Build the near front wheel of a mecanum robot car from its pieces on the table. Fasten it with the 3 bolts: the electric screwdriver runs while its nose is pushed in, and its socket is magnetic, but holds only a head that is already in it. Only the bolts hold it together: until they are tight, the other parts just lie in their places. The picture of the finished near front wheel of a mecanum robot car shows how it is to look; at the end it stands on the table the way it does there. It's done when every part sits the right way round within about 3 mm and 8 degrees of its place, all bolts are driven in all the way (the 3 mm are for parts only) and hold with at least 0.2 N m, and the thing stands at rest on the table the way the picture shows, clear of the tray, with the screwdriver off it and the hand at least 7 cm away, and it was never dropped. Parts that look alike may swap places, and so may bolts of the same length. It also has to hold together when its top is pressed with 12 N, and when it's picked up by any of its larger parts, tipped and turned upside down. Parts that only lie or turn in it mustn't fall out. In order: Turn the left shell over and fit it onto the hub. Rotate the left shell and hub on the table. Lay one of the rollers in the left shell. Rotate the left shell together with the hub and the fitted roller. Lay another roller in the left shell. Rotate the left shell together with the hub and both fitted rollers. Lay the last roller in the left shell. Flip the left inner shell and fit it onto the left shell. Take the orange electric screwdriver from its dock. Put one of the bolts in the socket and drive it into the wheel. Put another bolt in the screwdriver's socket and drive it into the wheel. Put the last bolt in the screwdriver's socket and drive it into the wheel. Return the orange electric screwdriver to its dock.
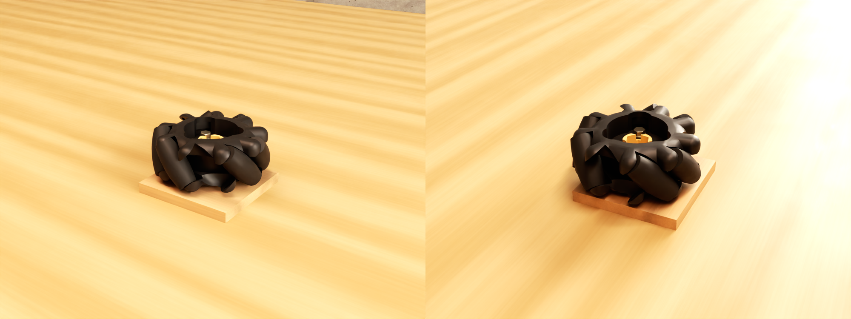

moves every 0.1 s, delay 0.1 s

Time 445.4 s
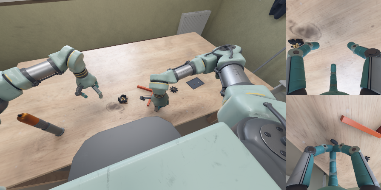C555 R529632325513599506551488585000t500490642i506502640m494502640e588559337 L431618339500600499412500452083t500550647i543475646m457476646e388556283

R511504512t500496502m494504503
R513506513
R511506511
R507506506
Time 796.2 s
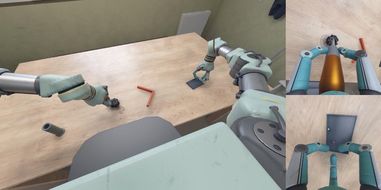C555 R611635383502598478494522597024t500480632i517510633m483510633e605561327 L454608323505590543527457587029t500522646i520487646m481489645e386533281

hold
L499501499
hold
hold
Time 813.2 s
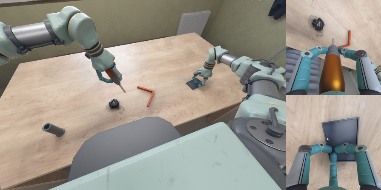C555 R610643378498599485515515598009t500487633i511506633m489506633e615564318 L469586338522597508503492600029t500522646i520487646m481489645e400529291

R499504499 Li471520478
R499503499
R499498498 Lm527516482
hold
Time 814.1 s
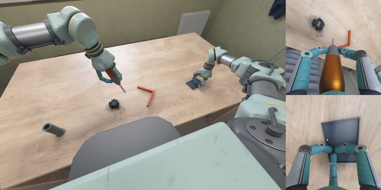C555 R609644378498599485515515598009t500488633i511506632m489506633e614565318 L469586338522597508503492600029t500522646i520487645m481489645e400529291

Rt500501500i499500500m501500500
R499498499t500505500i496498500m504498500
R499499499m504497500
Rt500505500i496498500m504497500
Rt500505500i496497500m504497500
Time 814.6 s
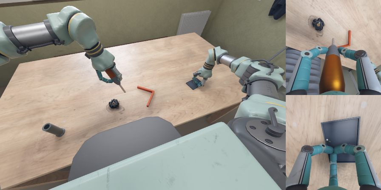C555 R609644378498599485515515598002t500492633i508505633m493504633e614565319 L469586339522597508503492600029t500522646i520487645m481489645e400529291

Rt500501499i499499499m501499499
Rt500502498i496498497m504498497
Rt500503497i496497496m505497496
Rt500504497i495497496
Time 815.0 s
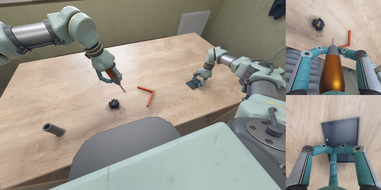C555 R609644378498599485515515598000t500492633i507504633m493504633e614565319 L469586339522597508503492600029t500522646i520487645m481489645e400529291

hold
Lt500476487
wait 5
R499497498
R499496498
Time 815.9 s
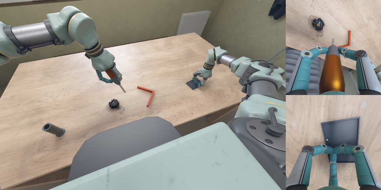C555 R609644378498599485515515598000t500493633i507504632m493503633e614565319 L469586339522597508503492600029t500522646i520487645m481490645e400529291

R499492498
R499488498
R496485497500498501500
R490484496500495504500
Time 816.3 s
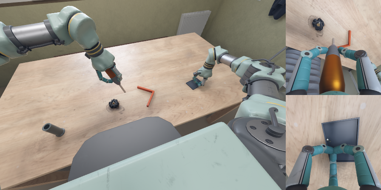C555 R609642378498599485515515598000t500493633i507504632m493503632e615564318 L469586338522597508503492600029t500522646i520487645m481490645e400529291

R480485493500491507500
R468487491500486511500
R458490488500481514500
R451493486500478517500
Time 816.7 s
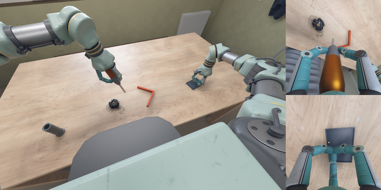C555 R604638376493599485505516599000t500493633i507504632m493503632e617562317 L469586338522597508503492600029t500522646i520487645m481490645e400529291

R448494485501476518500
R446495484502475519500
R446495484503475520500
R446495485504476520500
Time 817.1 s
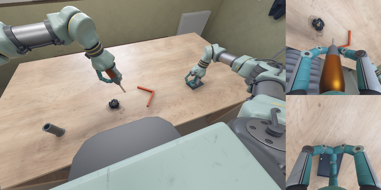C555 R587636372478596482476513596000t500493633i507504632m493503632e617563316 L469586339522597508503492600029t500522646i520487645m481490645e400529291

R446495485505476521500
R445494485506477521500
R445495484507477521500
R444495485508478521500
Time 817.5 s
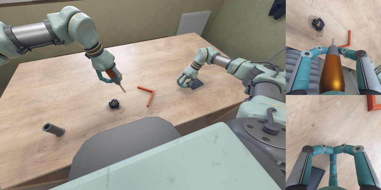C555 R568635367462590478449499586000t500493633i507504632m493503632e617566316 L469586339522597508503492600029t500522646i520487645m481490645e400529291

R445495485510478521500
R445495485511479521500
R445496484511480521500
R446496484512481522500
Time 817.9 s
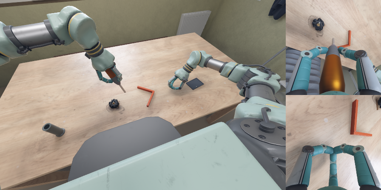C555 R550634363448581475431477569000t500493633i507504632m493503632e614570317 L469586339522597508503492600029t500522646i520487645m481490645e400529291

R446496484513481522500
R447495484514482522500
R446495484515483522500
R446495484516484522500
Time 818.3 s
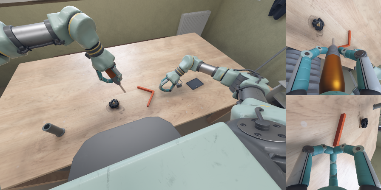C555 R531633358434570473427450547000t500493633i507504632m493503632e611577318 L469586339522597508503492600029t500522646i520487645m481490645e400529291

R445496484517484522500
R445495485517485522500
R445496484518486522500
R446495484519488522500
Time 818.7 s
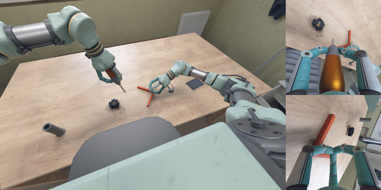C555 R513631353423557471436426523000t500493633i507504632m493503632e605585318 L469586339522597508503492600029t500522646i520487645m481490645e400529291

R447495484518489521500
R449495485516491520500
R452496485513492516500
R456496486510495512500
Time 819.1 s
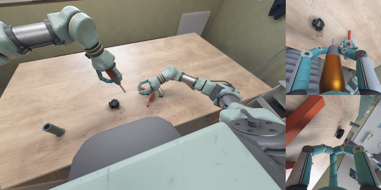C555 R495630348415543470455411498000t500493633i507504632m493503632e597594318 L469586339522597508503492600029t500522646i520487645m481490645e400529291

R462496487507497507500
R469496489
R476496491
R483496493
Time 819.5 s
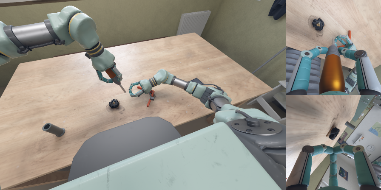C555 R482629344412537470465407488000t500493633i507504632m493503632e589600318 L469586339522597508503492600029t500522646i520487645m481490645e400529291

R490497495500500500500
hold
R498498498
hold
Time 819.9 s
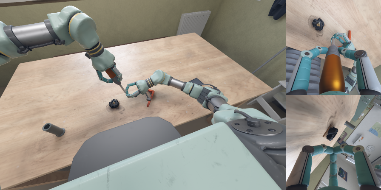C555 R477628342412537470466407488000t500493633i507504632m493503632e587600319 L469586339522597508503492600029t500522646i520487645m481490645e400529291

hold
hold
hold
Li471521478
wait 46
R500497498 L500497500499498500500m527515483
R500495498 L500497501497496500500
R500492497 L501497504494492501500
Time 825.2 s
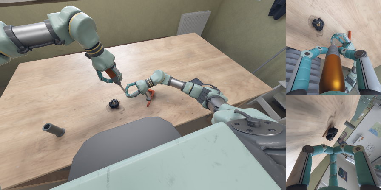C555 R477628342412536470466407488000t500493633i507504632m493503632e586600319 L469586339522597507502492600029t500522646i520487646m481490645e400529291

R500488496 L502497507491489501500
R500487496 L502497508490488501500
R500487497 L502497507491490501500
R500489497 L500497504494493501500
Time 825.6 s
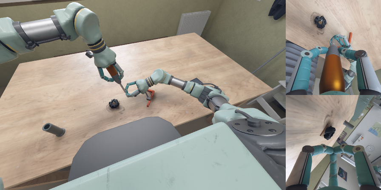C555 R477625342412537470466407488000t500493633i507504632m493503632e587599320 L470586341521598500490502599029t500522646i520487646m481490645e404528294

R499492498
R499495498
hold
hold
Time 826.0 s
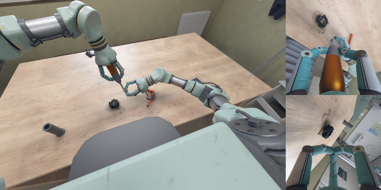C555 R477623341412537470466407488000t500493633i507504632m493503632e588598320 L470586342520598497486506599029t500522646i520487646m481490645e407528295

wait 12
Li471521477
hold
hold
hold
hold
R500498499
R500497499
hold
R499496499 Lm526515483
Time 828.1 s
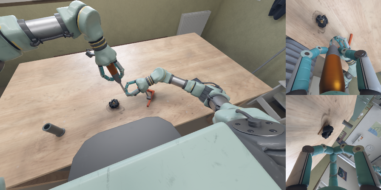C555 R477623341412536470466407488000t500493633i507504632m493503632e588598320 L470586342520598497486506599029t500522646i520487645m481490645e407528295

hold
hold
hold
R499497498
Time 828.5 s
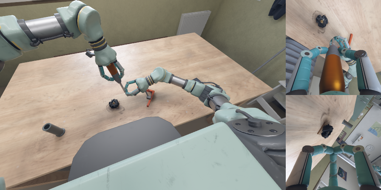C555 R477622341412537470466407488000t500493633i507504632m493503632e588598320 L470586342520598497486506599029t500522646i520487645m481490645e407528295

hold
hold
Rm505498497
hold
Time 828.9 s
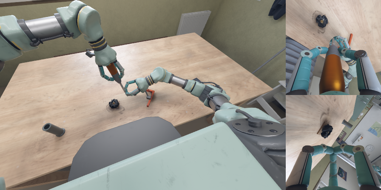C555 R477622341412536470466407488000t500493633i507504632m493503632e588598320 L470585342520598497486506599029t500522646i520487645m481490645e407527295

hold
hold
hold
hold
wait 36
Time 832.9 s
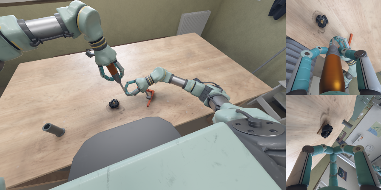C555 R477622341412536470466407488000t500493633i507504632m493503632e588598320 L470585342520598497486506599029t500522646i520487645m481490645e407528295

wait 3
Rt500503498i496498497m504498497
Rt500495500i503502499m497503499
Rt500485501i513508500m487508500
Rt500483500i517510500m483510500
Rt500484500i515509501m485509501
hold
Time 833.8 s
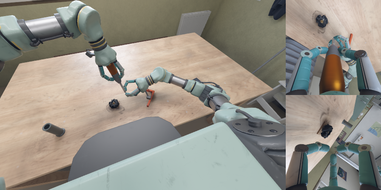C555 R477622341412536470466407488027t500478633i519511632m482510632e588598320 L470586342520598497486506599029t500522646i520487645m481490645e407528295

hold
Ri501501500
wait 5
R500498499 L498497497
R501498500 L495498495501500502500
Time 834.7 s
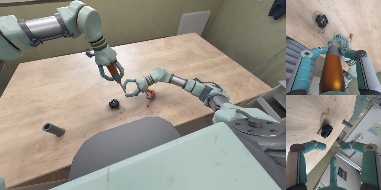C555 R477622341412536470466407488041t500472633i524514633m476514633e588598320 L470586342520598497486506599029t500522646i520487645m481490645e407528295

R505499501 L489502491501500504500
R511499503 L484508486501500507500
R519500505 L478514483501500509500
R527500508501500499500t500506500i496497500m504497500 L476517480501500510500
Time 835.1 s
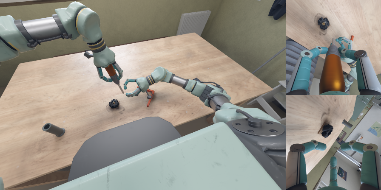C555 R479622342412536470466407488041t500472633i524514633m476514633e589597320 L467587340516599498485504599029t500522646i520487645m481490645e405527294

R536499510502499497500 L475519480501500510500
R544497513505498494500i496497500m504497500 L476519480501500510500
R553495516508497490500t500503500i496498500m505497500 L480519483501500508500
R559493517511497486500t500502500i496498500 L484518487500500506500
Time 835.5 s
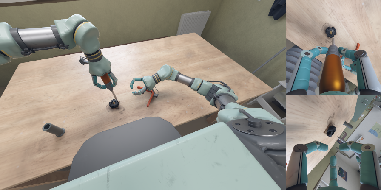C555 R490622346413540470463408485032t500477633i521512633m479512633e596594319 L459593334505600499485501599029t500522646i520487645m481490645e401527291

R563492518512496484500t500498500i499500500m501500500 L490516492500500504500
R564492517513496483500t500501499i496498498m504498498 L495513495
R565494517513495483500t500504497i493496496m507496496 L498509498
R565496516513494482500t500506497i492496496m508496496 L500505498
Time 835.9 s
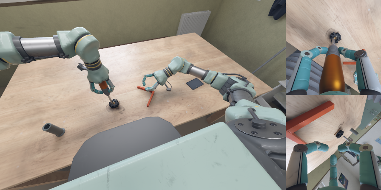C555 R510621352422557473450418472027t500477633i518510632m482510633e607581319 L455600331499600500485500599029t500522646i520487645m481490645e399529291

R565496517512494482500t500505498i494497497m506497497 L500502498
R565497517512494482500t500499502i504502503m495503503
R565499517511494482500
R565501516511493482500
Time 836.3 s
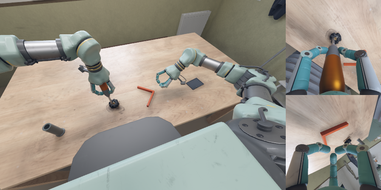C555 R532620358437575478437435458013t500483630i511507629m489507629e614570317 L455602331499600499485500599029t500522646i520487645m481490645e399530291

R565504516511493482500
R566505517511493481500
R566506517510493481500
R565507518509492481500
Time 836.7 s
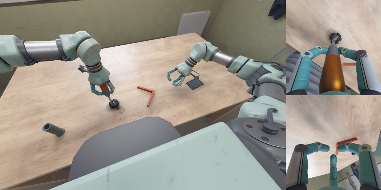C555 R555622365455588484430454445023t500480632i517509632m483510633e619563314 L455602331499600499485500599029t500522646i520487645m481490645e399530291

R566509518509492481500
R565511517509492481500
R566512517509492481500
R562513516508493481500
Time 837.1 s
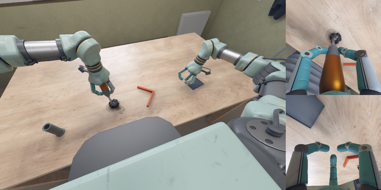C555 R577626371476597491428476435024t500480632i517510633m483510633e621560313 L455602331499600499485500599029t500522646i520487645m481490645e399530291

R554515514507494484500
R541516510505495487500
R526515506
R512512502502498495500
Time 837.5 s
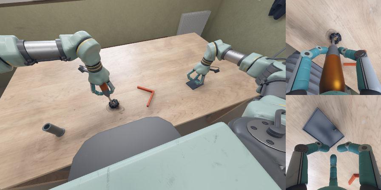C555 R597631377495600498430495429024t500480632i517510633m483510633e622559312 L455602331499600499485500599029t500522646i520487645m481490645e399530291

R504506500
hold
hold
hold
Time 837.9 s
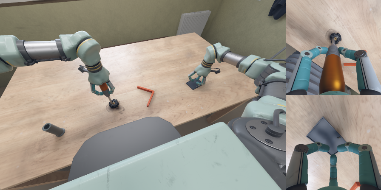C555 R600635378499600499431499427024t500480632i517510633m483510633e622560312 L455602331499600499485500599029t500522646i520487645m481490645e399530291

hold
hold
hold
hold
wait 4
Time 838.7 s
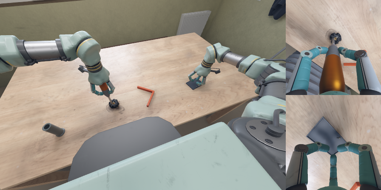C555 R600635378499600499431499427024t500480632i517510633m483510633e622560312 L455602331499600499485500599029t500522646i520487645m481490645e399530291

hold
hold
hold
hold
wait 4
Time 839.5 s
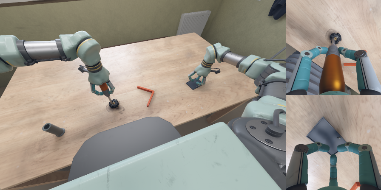C555 R600635378499600499431499427024t500480632i517510633m483510633e622560312 L455602331499600499485500599029t500522646i520487645m481490645e399530291

hold
hold
hold
hold
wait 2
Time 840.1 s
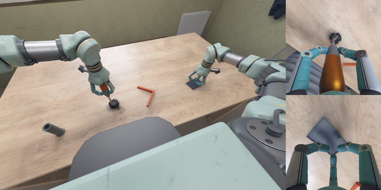C555 R600635378499600499431499427024t500480632i517510633m483510633e622560312 L455602331499600499485500599029t500522646i520487645m481490645e399530291

hold
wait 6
L499499499
L499500499
hold
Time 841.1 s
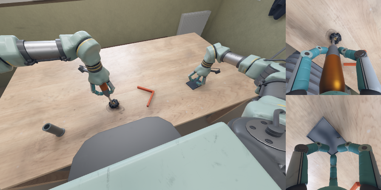C555 R600635378499600499431499427024t500480632i517510633m483510633e622560312 L455602331499600499485500599029t500522646i520487645m481490645e399530291

L499500499
hold
L499500499
hold
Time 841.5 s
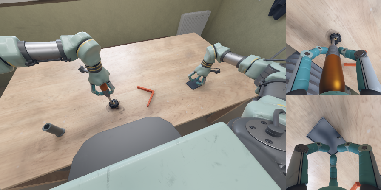C555 R600635378499600499431499427024t500480632i517510633m483510633e622560312 L454603331499600499485500599029t500522646i520487645m481490645e399531291

L500500499
hold
L500500498
L499498498
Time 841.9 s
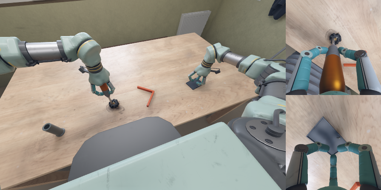C555 R600635378499600499431499427024t500480632i517510633m483510633e622560312 L455603331499600499485500599029t500522646i520487645m481490645e399531291

hold
hold
hold
hold
L500498499
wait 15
L500498498
hold
L500499498
hold
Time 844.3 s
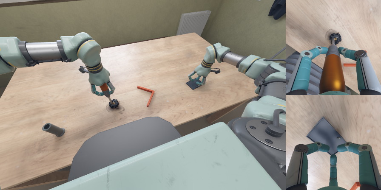C555 R600635378499600499431499427024t500480632i517510633m483510633e622560312 L455603331499600499485500599029t500522646i520487645m481490645e399531291

hold
L499499499
L499499498
hold
L500499498
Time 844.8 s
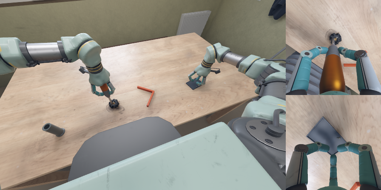C555 R600635378499600499431499427024t500480632i517510633m483510633e622560312 L455604331499600499485500599029t500522646i520487645m481490645e399531291

hold
L500500499
hold
L499500499
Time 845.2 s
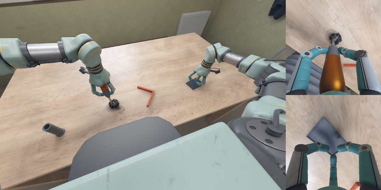C555 R600635378499600499431499427024t500480632i517510633m483510633e622560312 L455604331499600499485500599029t500522646i520487645m481490645e399532291

hold
L499499498
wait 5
L500498499
hold
hold
hold
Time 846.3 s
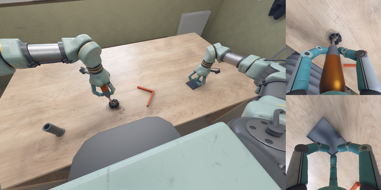C555 R600635378499600499431499427024t500480632i517510633m483510633e622560312 L455604331499600499485500599029t500522646i520487645m481490645e399532291

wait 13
Lm527514483
hold
hold
L499500498
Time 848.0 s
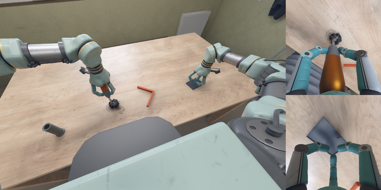C555 R600635378499600499431499427024t500480632i517510633m483510633e622560312 L455604331499600499485500599029t500522646i520487645m481490645e399532291

L499503498
L499505498
L500506498
hold
hold
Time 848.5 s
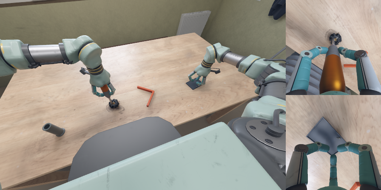C555 R600635378499600499431499427024t500480632i517510633m483510633e622560312 L455605331499600500485500599029t500522646i520487645m481489645e399532291

Lm526515483
L499503498
hold
L499504498
